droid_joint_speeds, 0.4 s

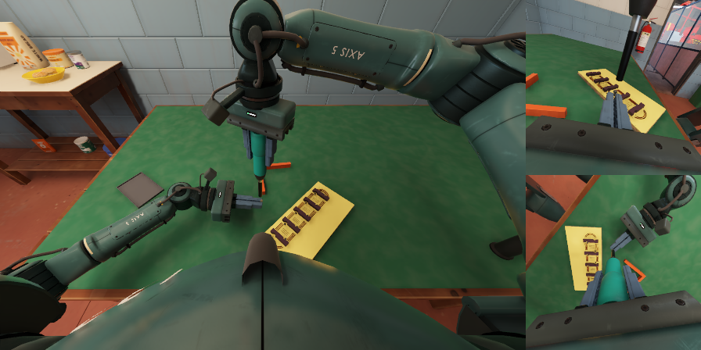R joints 100 15 -81 100 -78 100 -63, 386 5 259, 1 0 -100, 50 87 0, 35. L joints 24 41 -49 103 -57 46 -83, 384 14 80, 0 -99 -16, -100 0 0, 3. Torso joints 339. Base. Head 0 48. Camera 108 0 505, 67 0 -74, 0 -100 0

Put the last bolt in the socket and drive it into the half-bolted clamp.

[-0.02, 0.01, -0.01, 0.02, -0.02, -0.01, 0.00, 0.99, 0.00, 0.00, 0.00, 0.00, 0.00, 0.00, 0.00, 0.95, 0.000, 0.000, 0.000, 0.000, 0.00, 0.00]
